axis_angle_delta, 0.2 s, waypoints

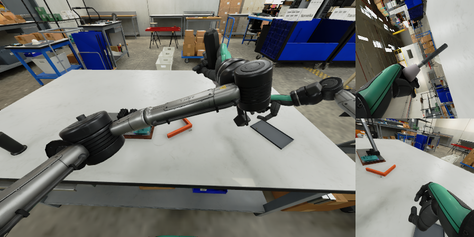R 587 -318 81, -20 41 -89, 86 51 5, 6, tips 17 32 106, 18 62 108, 6 43 74, -10 40 66, -21 39 59. L 584 -52 285, 66 69 -29, -75 64 -18, 0, tips 15 -62 116, 21 -47 118, 4 -29 113, -9 -36 73, -23 -36 70. Base. Head 2 29. Camera 200 2 433, 73 2 -69, 3 -100 -1

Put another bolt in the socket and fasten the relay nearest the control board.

right position: 0.1 -2.0 -0.7; rotation: -0.82 -0.56 0.11 9.1; gripper: 0.6; thumb: 0.0 0.0 0.0; index: -0.1 0.0 0.0; middle: 0.0 0.0 0.0; ring: 0.0 0.0 0.0; little: 0.0 0.0 0.0
left position: -0.1 0.0 0.1; rotation: -0.74 0.66 -0.10 0.4; gripper: 0.1; thumb: 1.2 -1.3 -0.9; index: -0.2 1.1 -0.6; middle: -0.1 0.2 -0.2; ring: 0.0 -0.3 -0.8; little: 0.2 -0.4 -1.1
base: 0.0 0.0 0.0
